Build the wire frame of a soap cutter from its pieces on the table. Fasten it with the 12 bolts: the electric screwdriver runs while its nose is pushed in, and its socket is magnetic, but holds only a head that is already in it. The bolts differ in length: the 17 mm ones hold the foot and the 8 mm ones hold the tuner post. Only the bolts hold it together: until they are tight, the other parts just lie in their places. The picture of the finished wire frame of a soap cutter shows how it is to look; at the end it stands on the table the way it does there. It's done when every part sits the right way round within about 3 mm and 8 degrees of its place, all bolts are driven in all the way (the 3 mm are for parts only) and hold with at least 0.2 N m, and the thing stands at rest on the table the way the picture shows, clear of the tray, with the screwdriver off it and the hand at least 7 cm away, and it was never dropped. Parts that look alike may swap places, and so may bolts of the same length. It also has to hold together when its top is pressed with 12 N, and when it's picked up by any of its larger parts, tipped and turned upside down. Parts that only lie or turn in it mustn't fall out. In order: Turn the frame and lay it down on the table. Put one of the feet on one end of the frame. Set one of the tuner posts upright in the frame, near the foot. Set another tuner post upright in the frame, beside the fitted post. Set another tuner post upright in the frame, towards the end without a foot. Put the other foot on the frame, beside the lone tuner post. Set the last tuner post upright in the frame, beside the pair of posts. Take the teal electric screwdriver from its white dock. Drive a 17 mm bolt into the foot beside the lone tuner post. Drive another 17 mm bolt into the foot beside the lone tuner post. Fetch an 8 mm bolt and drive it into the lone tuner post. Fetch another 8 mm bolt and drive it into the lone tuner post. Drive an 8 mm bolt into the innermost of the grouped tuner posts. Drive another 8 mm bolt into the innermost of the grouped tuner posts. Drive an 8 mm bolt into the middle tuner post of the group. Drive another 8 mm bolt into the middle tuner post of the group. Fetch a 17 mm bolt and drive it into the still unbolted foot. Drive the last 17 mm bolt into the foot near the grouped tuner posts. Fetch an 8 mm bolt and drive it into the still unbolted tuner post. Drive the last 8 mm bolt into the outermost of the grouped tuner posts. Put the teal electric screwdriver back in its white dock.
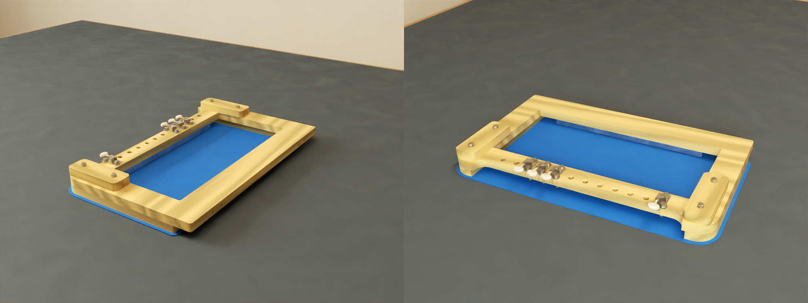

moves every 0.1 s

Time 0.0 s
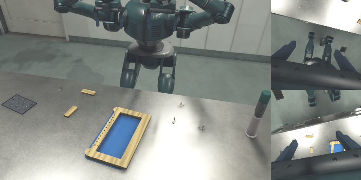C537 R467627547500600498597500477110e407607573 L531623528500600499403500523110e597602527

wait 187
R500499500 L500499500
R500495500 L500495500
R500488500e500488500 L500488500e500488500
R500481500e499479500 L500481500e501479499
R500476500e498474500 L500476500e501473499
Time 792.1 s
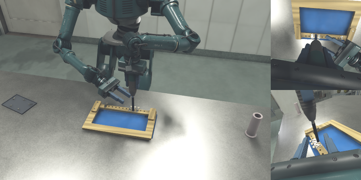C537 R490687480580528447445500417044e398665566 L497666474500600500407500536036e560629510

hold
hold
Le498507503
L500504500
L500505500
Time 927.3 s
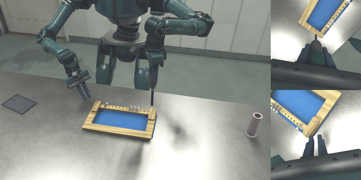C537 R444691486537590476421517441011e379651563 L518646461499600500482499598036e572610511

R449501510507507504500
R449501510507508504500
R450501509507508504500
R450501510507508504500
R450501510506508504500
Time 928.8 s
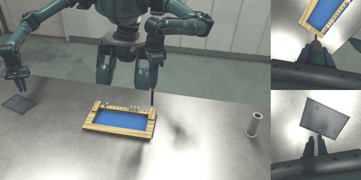C537 R358693502505600498401505491011e357634580 L518646461499600500482500598036e572610511

R459513508503506505500
R470524506502505503500
R485525503501503502500
R494519502
R499510501
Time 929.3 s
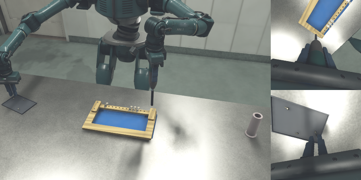C537 R344703505500600501400500499011e358635578 L518646461499600500482499598036e572610511

R500503500
hold
hold
hold
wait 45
R500500497
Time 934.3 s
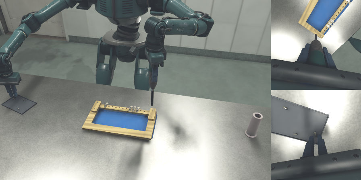C537 R344703504500600501400500499011e358636578 L518646461499600500482500598036e572610511

R500501493500499500500
R500503490
R500504490
R500504493
R499504497
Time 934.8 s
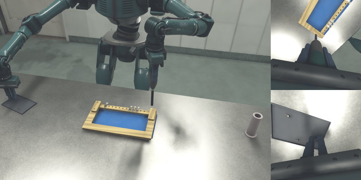C537 R344705500500600501400500498011e361636573 L518646461499600500482500598036e572610511

R500504500
R500504500
R500503501
hold
hold
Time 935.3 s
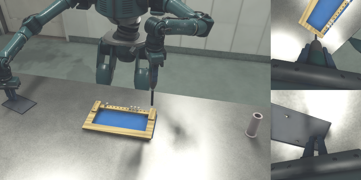C537 R344706500500600501400500498011e362637573 L518646461499600500482499598036e572610511

R500500500500500500496
hold
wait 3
R501500500
R503499500
R505499499
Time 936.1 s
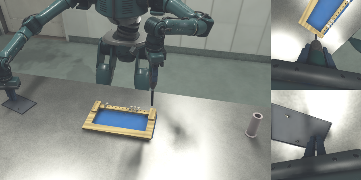C537 R345706500500600501400500498007e362637573 L518646461499600500482499598036e572610511

R506499499
R506500499
R503502499
R502502499
R501500500500499500504
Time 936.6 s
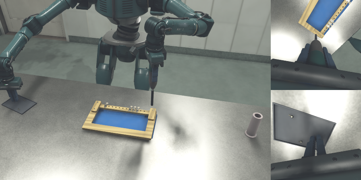C537 R347707499499600501400499498007e362637572 L518646461499600500482500598036e572610511

hold
R500500500500500500500
R500500500
hold
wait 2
R500498500
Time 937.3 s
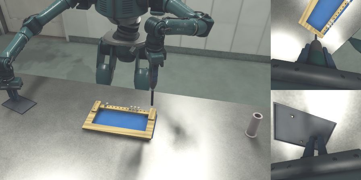C537 R347707499499600501400499497011e362637573 L518646461499600500482499598036e572610511

R500495501500500500503
R499493504
R499493510
R500495512500500500496
R500497510
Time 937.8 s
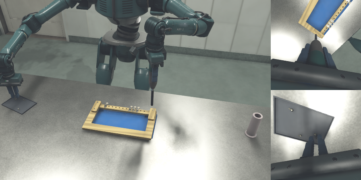C537 R347703503499600501400499497009e359636577 L518646462499600500482499598036e572610511

hold
R500500502
hold
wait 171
R500501500
R500503500
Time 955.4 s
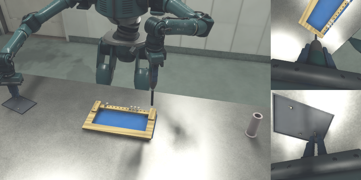C537 R347704504499600501400499497009e359636578 L518646461499600500482499598036e572610511

R500505500
R500505500
R500505500
R500504500
R500503501
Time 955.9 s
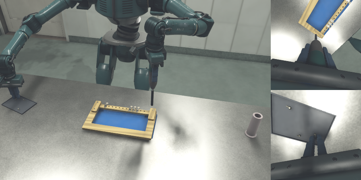C537 R347706504499600501400499497009e359637578 L518646461499600500482499598036e572610511

hold
hold
R500500500500500500503
R500500500500500500503
R500500500500500500495
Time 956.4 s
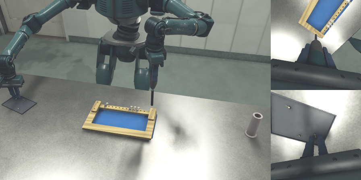C537 R347707504499600501400499497008e359637578 L518646461499600500482499598036e572610511

hold
hold
R500500498
R500500497
R500501498
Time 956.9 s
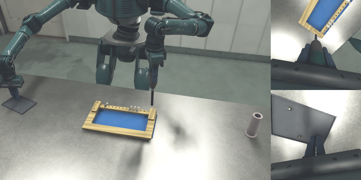C537 R347707503499600501400499497005e360637577 L518646461499600500482499598036e572610511

R500502499
hold
hold
R500501500500500500495
hold
hold
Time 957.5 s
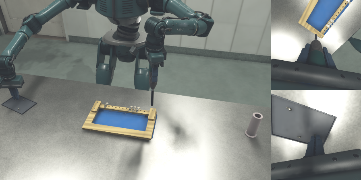C537 R347707503499600501400499497002e360637577 L518646462499600500482500598036e572610511

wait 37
R500500500
R500495500
R501487500
R508477498499499498500
R519471495497497496500
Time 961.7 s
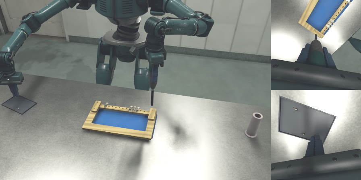C537 R350700503501600500400501496002e359636578 L518646461499600500482499598036e572610511

R533477492495494493500
R545490490493492490500
R550498488492492489500
R551499487492492490500
R553499487491492490500e508514500
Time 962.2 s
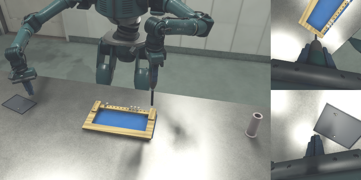C537 R375695497519598488403516481002e359637580 L518646461499600500482499598036e572610511

R553499487491492490500
R552500487490491490500
R552500487490491491500
R551498488490492491500
R552497488489493491500
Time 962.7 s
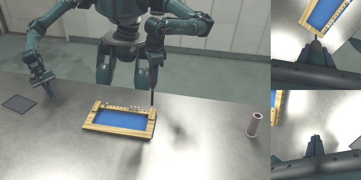C537 R403694491538589476412527462002e364645579 L518646461499600500482499598036e572610511

R551497488489493491500
R551498488489493491500
R551498488488493492500
R551498489488493492500
R551497489488493492500
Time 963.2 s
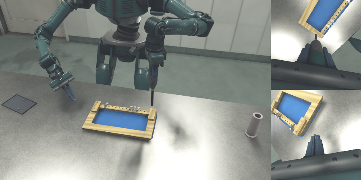C537 R428693485554577465421530446002e372653576 L518646461499600500482499598036e572610511

R551497488488494493500
R551497487487495493500
R550497488487495493500
R550497489487495493500 L500498500500498500500
R550497489487495493500 L500498500500494500500
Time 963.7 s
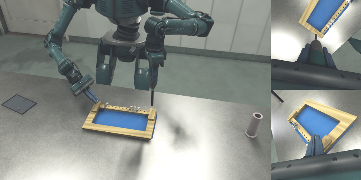C537 R456691479567559456432526432002e385661571 L518646461499600500481499598036e572610511

R549496489487495493500e532515493 L500499500500489500500
R549496489486496493500 L500499500500484500500
R549497489486497493500 L500499500500478500500
R551497489486497494500 L500498500500473500500e500498500
R551496489486497494500 L500499500500469500500
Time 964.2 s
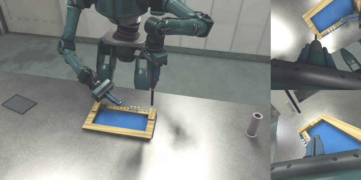C537 R483689474577538449441515421002e404667567 L518646461500600500448500586036e571610510

R550496489486497494500 L500498499500467500500e501496500
R548497488486498494500 L500499500500469500500e502492500
R548497487487499494500 L500498500500472500500
R544497485490499496500 L500498500500477501500
R540499483493500498500 L500499500500482500500
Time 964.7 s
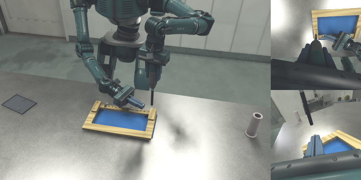C537 R511688466582515446445502417002e430667562 L518646461499600500410499544036e572609510

R530499486496500499500 L500502500500489500500
R520500490 L499504500500495500500
R508500494
R502499498 L500500500
L500499501500500500500
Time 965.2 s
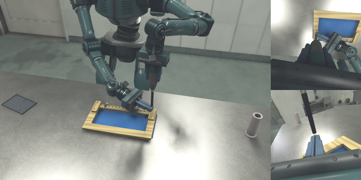C537 R519687462583514445445500417002e441661557 L518647461500600500407500537036e572609510

hold
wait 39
L500499500
L500500500
L500502500
L500503500
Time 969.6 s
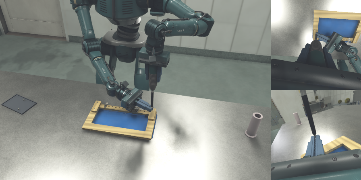C537 R519687462583514445445500417002e441661557 L518648461500600500407500537036e572610511

L500502500
hold
L500500500
hold
L500501500
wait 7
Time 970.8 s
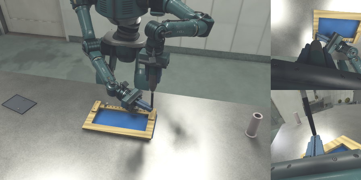C537 R519688462582514445445500417002e441661557 L518649461500600500407499537036e572610511

Le494518500
hold
L500501500
hold
hold
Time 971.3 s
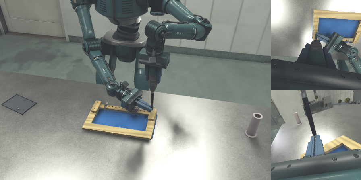C537 R519688462582514445445500417002e442660557 L518649461500600500407499537036e570615511

hold
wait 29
L500500500500501500500
L500500500500506500500
L500499500500512500500
L500499501500516500500
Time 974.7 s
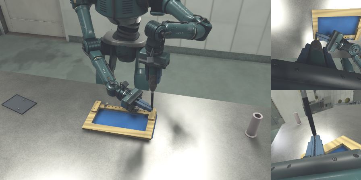C537 R519688462582514445445500417002e441660557 L518649461500600501412499548036e570615511

L500500501500518500500
L500500500500518500500
R500499500 L500500500500518500500
L500499500500518500500
L500499500500519500500
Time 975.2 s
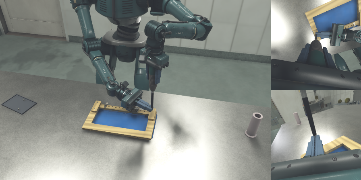C537 R519688462582514445445500417001e442660557 L518649461499600501431499572036e570614511

L499500500500518500500
L499500501500518500500
L500500501500518500500
L500500500500519500500
L500500500500519500500
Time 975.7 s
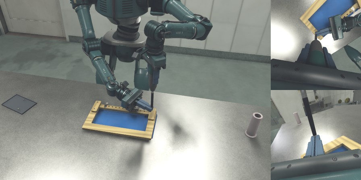C537 R519688462582514445445500417001e441660557 L518649461500600501464499593036e570614510

L500499500500517500500
L500499501500513500500
L500500500500510500500
hold
hold
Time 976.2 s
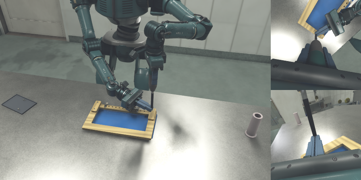C537 R519687462582514445445500417001e442660557 L518649461500600501481499598036e570614511

hold
hold
Le494516500
hold
hold
hold
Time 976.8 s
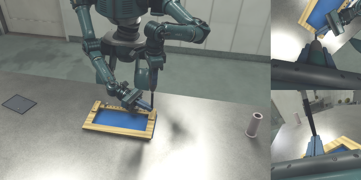C537 R519687462582514445445500417001e441661557 L517649461500600501481499598036e569618510

hold
hold
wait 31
R500500500500500500514
R500500500500500500508
hold
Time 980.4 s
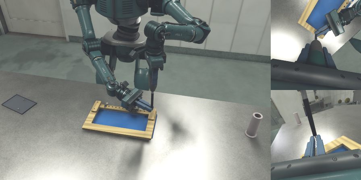C537 R519688462582514445445500417008e441661557 L518649461500600501481499598036e569618510

hold
hold
L500497501
R500500501500500500536 L500496501e502495500
R497500502
R493501504 L500498500
